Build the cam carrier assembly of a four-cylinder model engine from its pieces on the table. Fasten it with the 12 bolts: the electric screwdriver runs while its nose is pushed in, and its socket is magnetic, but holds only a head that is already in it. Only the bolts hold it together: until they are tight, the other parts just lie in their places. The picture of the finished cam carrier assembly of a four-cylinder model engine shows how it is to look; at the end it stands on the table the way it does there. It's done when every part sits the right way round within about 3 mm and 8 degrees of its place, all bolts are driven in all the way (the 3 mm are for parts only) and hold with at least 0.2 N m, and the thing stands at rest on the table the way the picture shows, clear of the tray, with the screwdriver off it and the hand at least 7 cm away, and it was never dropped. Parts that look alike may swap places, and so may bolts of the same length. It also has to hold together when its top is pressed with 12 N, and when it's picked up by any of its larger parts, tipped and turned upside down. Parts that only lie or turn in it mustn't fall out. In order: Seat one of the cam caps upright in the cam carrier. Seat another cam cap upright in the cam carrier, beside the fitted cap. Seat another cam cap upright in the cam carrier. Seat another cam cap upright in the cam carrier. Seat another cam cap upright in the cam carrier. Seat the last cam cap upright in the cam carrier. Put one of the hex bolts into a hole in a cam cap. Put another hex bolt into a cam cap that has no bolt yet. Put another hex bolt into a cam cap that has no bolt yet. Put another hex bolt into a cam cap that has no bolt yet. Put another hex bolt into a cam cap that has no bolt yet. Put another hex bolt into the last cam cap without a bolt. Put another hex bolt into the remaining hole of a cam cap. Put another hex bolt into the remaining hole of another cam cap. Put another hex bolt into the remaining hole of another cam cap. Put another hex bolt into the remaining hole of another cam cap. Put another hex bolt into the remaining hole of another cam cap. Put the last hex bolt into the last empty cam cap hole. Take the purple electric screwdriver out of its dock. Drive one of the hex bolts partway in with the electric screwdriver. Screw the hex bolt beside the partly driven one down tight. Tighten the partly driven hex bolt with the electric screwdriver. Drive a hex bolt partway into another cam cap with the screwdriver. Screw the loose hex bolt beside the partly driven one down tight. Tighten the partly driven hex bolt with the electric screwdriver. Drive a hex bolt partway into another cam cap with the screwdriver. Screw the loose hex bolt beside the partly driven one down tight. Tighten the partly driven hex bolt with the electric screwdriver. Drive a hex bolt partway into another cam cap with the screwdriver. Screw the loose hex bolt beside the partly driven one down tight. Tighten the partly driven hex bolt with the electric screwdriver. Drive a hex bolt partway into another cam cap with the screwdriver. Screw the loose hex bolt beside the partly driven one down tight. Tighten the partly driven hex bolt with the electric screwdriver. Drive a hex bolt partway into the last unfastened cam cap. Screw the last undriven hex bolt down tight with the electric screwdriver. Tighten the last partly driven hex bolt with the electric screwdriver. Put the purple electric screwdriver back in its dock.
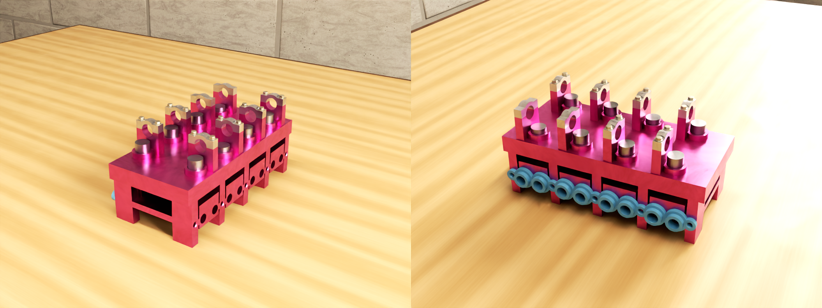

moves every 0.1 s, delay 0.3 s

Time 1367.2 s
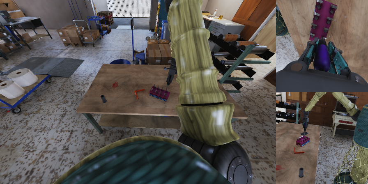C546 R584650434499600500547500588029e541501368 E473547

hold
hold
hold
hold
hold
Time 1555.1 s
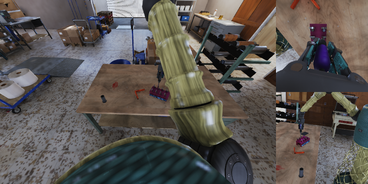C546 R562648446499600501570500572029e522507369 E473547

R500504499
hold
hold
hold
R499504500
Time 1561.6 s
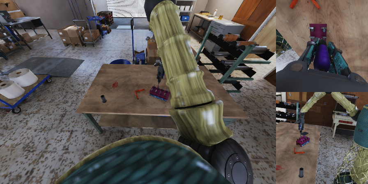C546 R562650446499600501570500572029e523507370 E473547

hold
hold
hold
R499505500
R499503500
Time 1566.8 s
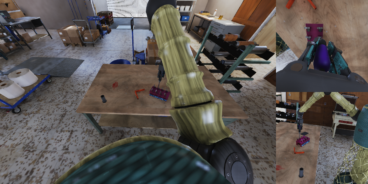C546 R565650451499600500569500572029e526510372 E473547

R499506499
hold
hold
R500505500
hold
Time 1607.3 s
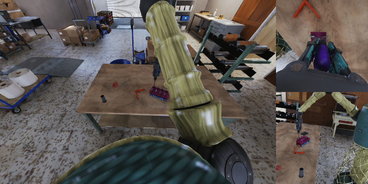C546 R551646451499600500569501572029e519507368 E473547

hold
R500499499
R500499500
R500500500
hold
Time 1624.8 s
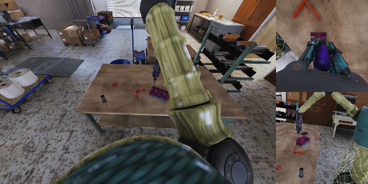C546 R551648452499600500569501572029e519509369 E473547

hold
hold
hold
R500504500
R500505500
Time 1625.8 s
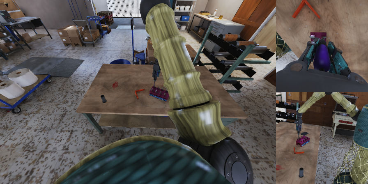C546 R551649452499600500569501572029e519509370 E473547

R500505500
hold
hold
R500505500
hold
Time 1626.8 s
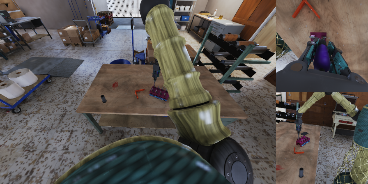C546 R551649452499600500569501572029e519510370 E473547

R500506500500501500500
hold
hold
hold
hold
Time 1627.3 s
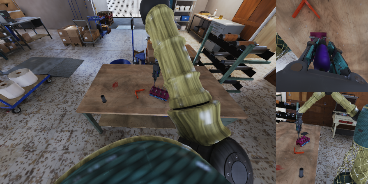C546 R551649452499600500570501572029e519510370 E473547

hold
hold
hold
hold
R500506500
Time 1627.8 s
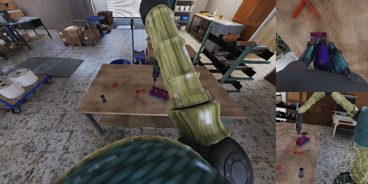C546 R551649452499600500569501572029e519510370 E473547

hold
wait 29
R500505500
R501503499
R501500499
R501495499
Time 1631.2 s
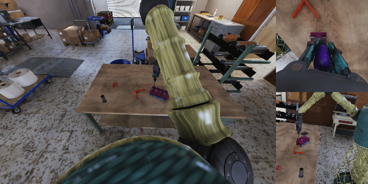C546 R551649452499600500570501572029e519510370 E473547

R500491500
R502488503
R504485507
R504491509
R505499510
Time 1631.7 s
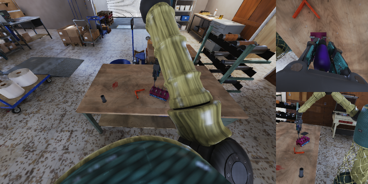C547 R551646452499600500570501572029e519508368 E473547

R504503508
R502503504
R500500501501500500500
R499500499
hold
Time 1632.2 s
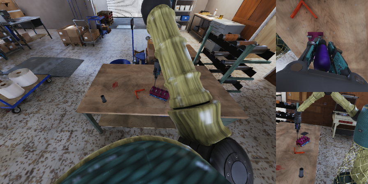C547 R553646456499600500570501572029e520510370 E473547

R500501500
hold
hold
hold
hold
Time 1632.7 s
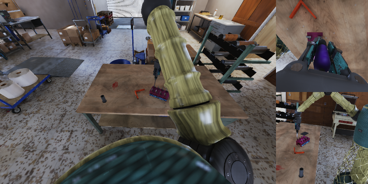C547 R554647457499600501570500572029e521511371 E473547

R499499499
hold
hold
hold
hold
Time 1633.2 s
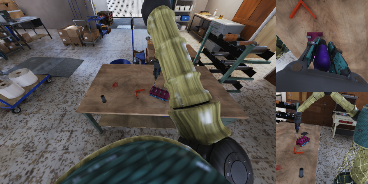C546 R553647457499600501570500572029e521511371 E473547

hold
hold
R500501499
R500503499
R500505499
R499506499
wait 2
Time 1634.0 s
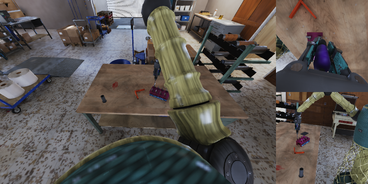C546 R554648457499600501570500572029e521512372 E473547

R499504500
R500504500
R500504499
R500504499
R499505500
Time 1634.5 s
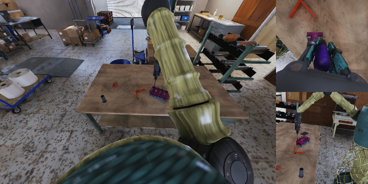C546 R554649457499600501570501572029e521512372 E473547

hold
hold
R500505500
hold
hold
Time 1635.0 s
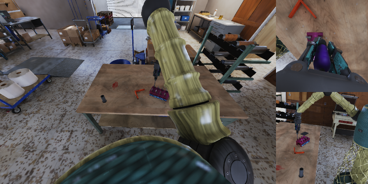C546 R554649457499600500570500572029e521513372 E473547

R499505500
hold
hold
R500506500
hold
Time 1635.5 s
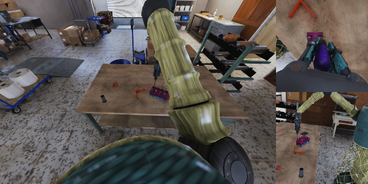C546 R554649457499600500570500572029e521513372 E473547

hold
hold
hold
hold
hold
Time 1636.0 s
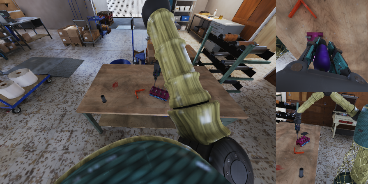C546 R554649457499600500569501572029e521513372 E473547

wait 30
Re506500502
hold
R500506499
hold
hold
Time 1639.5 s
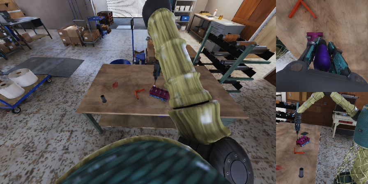C546 R554650457499600500570500572029e522513373 E473547

hold
hold
R500506500
hold
hold
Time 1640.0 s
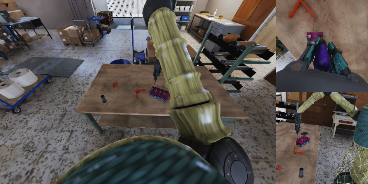C546 R554650457499600501570500572029e522512372 E473547

hold
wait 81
R500503500
R500500499
R498495498501500501500
R495490495502500501500
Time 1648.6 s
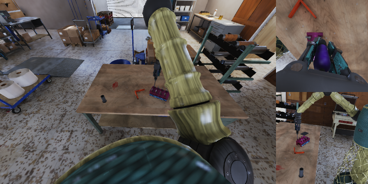C546 R554649457499600500570501572029e522512372 E473547

R489487489504499503500
R481485482507499506500
R476490474512499508500
R471496470514499509500
R469501469514500509500
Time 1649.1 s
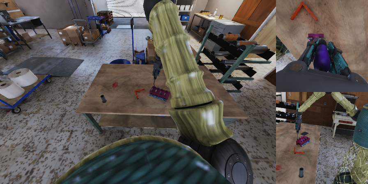C547 R550645452495600507569498572029e525503367 E473547

R468504471512501508500
R469505473511501507500
R470505475510502506500
R471505475509503506500
R468506475509503506500e578524505
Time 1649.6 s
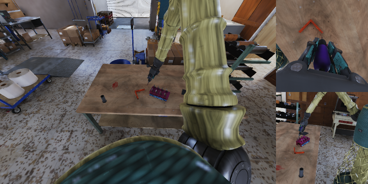C546 R533646438482593531570490570029e552489359 E473547

R459507472510505507500e573537511
R450508470510507507500
R446507471509508506500
R443507473507508505500
R441505474505509504500e468524524
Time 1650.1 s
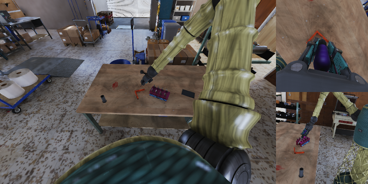C546 R513651424477584549578485561029e585502363 E473547

R440503477502510503500
R440501480500510502500
R439499484498510501500
R438496488496509501500e429494501
R437494490493509500500
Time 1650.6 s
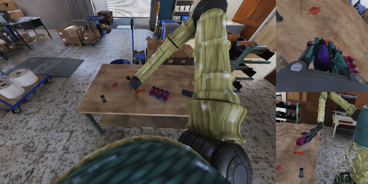C546 R483653411482579559588486545029e568513375 E473547

R436492493491509499500
R437491497489508499500e447499493
R439491500487506499500
R441492503484505499500e469517503
R442491507483504499500
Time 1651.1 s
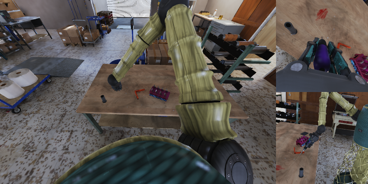C546 R449650408493587549595490531029e533510373 E473547

R444493510482502499500
R447496511481501500500
R453500511482500500500
R463501511486500500500
R474501508490500500500
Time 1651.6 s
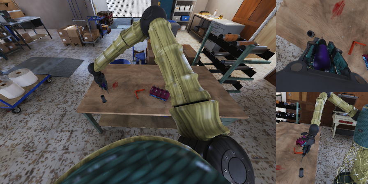C546 R418647411499598518596496527029e518526377 E473547

R486501504495500500500
R495502503498500501500
R499501501
R500499500500500500500
hold
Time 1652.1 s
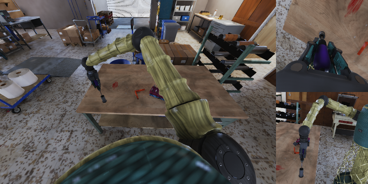C546 R406648415499600501596501528029e510540380 E473547

hold
hold
R501499500
hold
hold
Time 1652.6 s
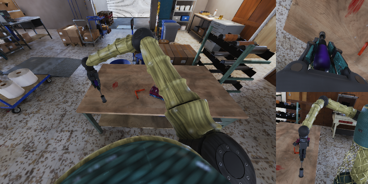C546 R405648415499600501596501528029e510540380 E473547

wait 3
R500500499
R500502500
R500505500
R500510500
R501516500
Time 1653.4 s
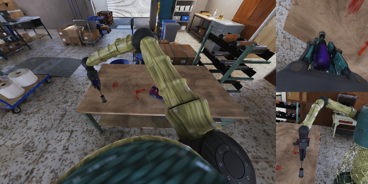C546 R406649415499600501596501528029e510541380 E473547

R501523500
R500526500
R500528499
R500526499
R500523498
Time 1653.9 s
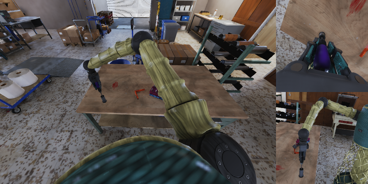C546 R406658415499600501596501528029e508547381 E473547

R500517499
R501511499
R500504501
R500501500
hold
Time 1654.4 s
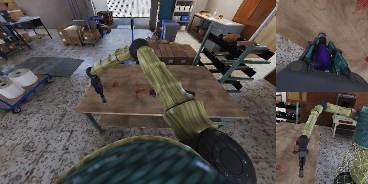C546 R406670414499600501596500528029e506554382 E473547

hold
R500498500
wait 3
R500499500
R501500500
R501501499
R500501499
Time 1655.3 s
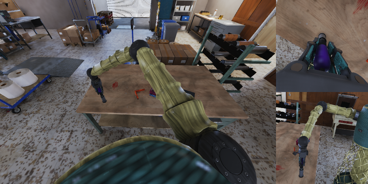C546 R406671415499600501596501528029e506554382 E473547

R500501499
hold
R500500500
R500500500
hold
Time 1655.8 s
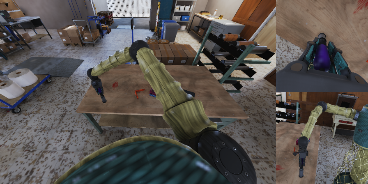C546 R406672415499600501596501528029e506555382 E473547

R501500500
R501500500
R501501500
hold
R500499500500500500500
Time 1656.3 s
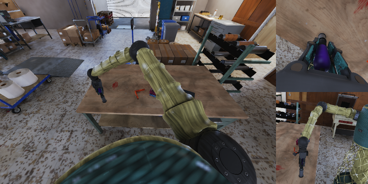C546 R406673415499600501596501528029e506555382 E473547

hold
hold
hold
hold
hold
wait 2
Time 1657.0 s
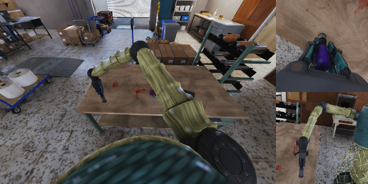C546 R406673415498600501596501528029e506555382 E473547

R501500500500500499527
hold
hold
hold
hold
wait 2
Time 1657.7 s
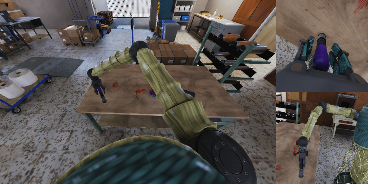C546 R406673415499600501596501528057e506556382 E473547

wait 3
R500498500
R500494500
R499488499
R499482499
R499475500
R500468500
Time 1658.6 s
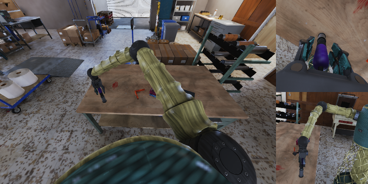C546 R406671415499600501596501528057e506554382 E473547

R500464499500500499500
R499464499
R499467499
R499472500
R500478501
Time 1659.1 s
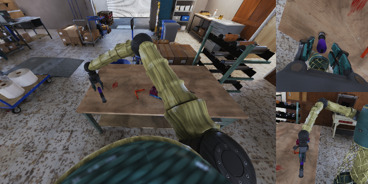C546 R406654415500600501596500528057e509544381 E473547

R500486500
R500493500
hold
hold
hold
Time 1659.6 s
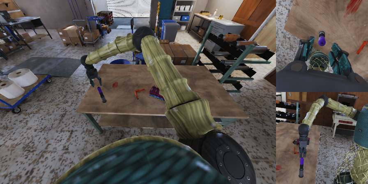C546 R406644415500600501596500528057e511539380 E473547

hold
R500499499
hold
hold
hold
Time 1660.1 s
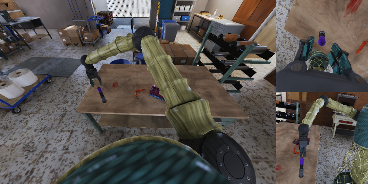C546 R406644415500600501596500528057e511539380 E473547

hold
hold
hold
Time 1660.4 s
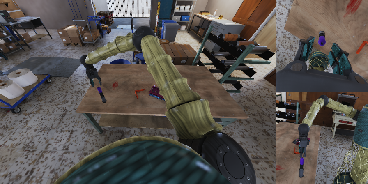C546 R406644415500600501596500528057e511539380 E473547

hold
hold
R500500500
done
